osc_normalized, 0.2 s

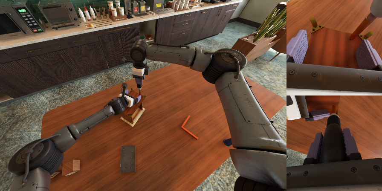R 597 -203 356, 1 1 -100, 73 -69 0, 34. L 615 -150 212, 50 -74 -45, -83 -56 0, 94. Base. Head -27 54. Camera 225 -33 759, 52 -27 -81, -45 -89 0

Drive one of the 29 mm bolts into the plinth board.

[-0.001, -0.001, -0.017, 0.000, 0.000, 0.000, 1.00, 0.000, 0.000, 0.000, 0.000, 0.000, 0.000, -1.00, 0.000, 0.000, 0.000, 0.000, 0.000]
